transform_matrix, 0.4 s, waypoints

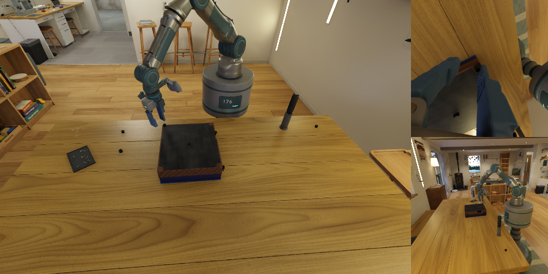R 413 -406 895, -14 9 -99, -75 64 17, 40. Base. Camera 1202 -250 1467, -74 7 -67, 7 100 2
matrix: -0.648 -0.747 -0.144 0.413 -0.761 0.642 0.092 -0.406 0.024 0.170 -0.985 0.895; gripper: 0.040
base: 0.000 0.000 0.000

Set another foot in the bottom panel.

matrix: -0.916 -0.391 -0.088 0.429 -0.398 0.914 0.079 -0.442 0.049 0.107 -0.993 0.907
